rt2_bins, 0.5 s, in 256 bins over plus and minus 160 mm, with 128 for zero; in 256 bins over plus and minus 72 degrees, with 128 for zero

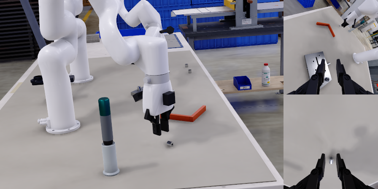R 410 -545 63, 1 0 -100, 73 69 1, 28. L 443 24 168, 0 -87 -50, -71 -35 61, 28. Camera 347 -1870 588, 1 95 -30, 100 -3 -7

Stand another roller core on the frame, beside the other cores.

0 133 124 121 128 128 128 176 128 128 128 128 128 128 174
